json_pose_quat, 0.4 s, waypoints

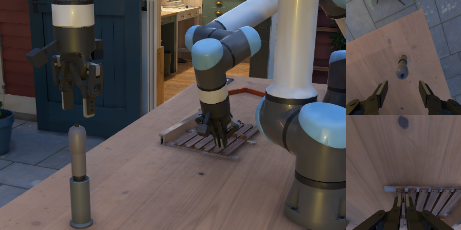R 345 200 57, -5 -38 -92, 99 -13 -1, 5. L 511 643 256, 0 0 -100, 92 -39 0, 63. Camera 13 1418 513, 35 -89 -29, -93 -37 1
{"right": {"position": [0.345, 0.200, 0.057], "rotation": [0.127, 0.737, 0.647, -0.149], "gripper": 0.005}, "left": {"position": [0.511, 0.643, 0.256], "rotation": [0.002, -0.834, -0.552, 0.001], "gripper": 0.063}}

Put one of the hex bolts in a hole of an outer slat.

{"right": {"position": [0.346, 0.201, 0.046], "gripper": 0.000}}
